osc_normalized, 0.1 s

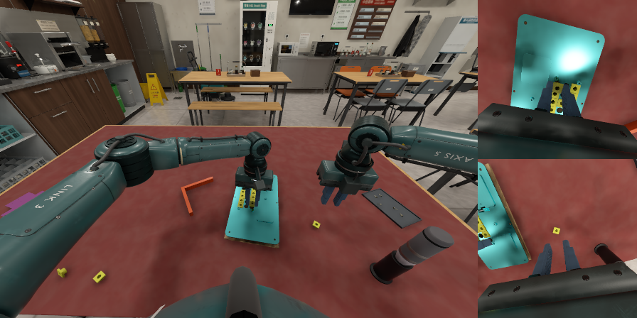R 401 -249 132, 0 0 -100, -15 -99 0, 23. L 453 -36 52, -16 2 -99, 16 99 -1, 19. Base. Camera 116 2 496, 79 2 -61, 2 -100 0

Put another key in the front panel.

[0.000, 0.000, 0.000, 0.000, 0.000, 0.000, 0.59, 0.003, 0.000, -0.014, 0.000, 0.000, 0.000, 0.78, 0.000, 0.000, 0.000]
